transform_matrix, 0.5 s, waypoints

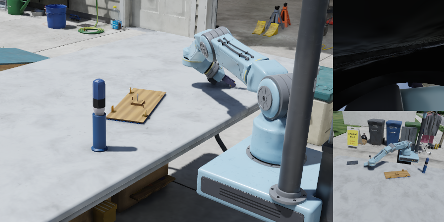R 498 -512 13, -67 -51 -54, 60 -80 0, 26. Base. Camera -468 1252 680, 55 -75 -37, -80 -60 4
matrix: 0.431 0.601 -0.673 0.498 0.325 -0.799 -0.506 -0.512 -0.842 -0.001 -0.540 0.013; gripper: 0.026
base: 0.000 0.000 0.000

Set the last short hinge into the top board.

matrix: 0.432 0.601 -0.673 0.499 0.326 -0.799 -0.505 -0.515 -0.841 -0.001 -0.541 0.013; gripper: 0.012
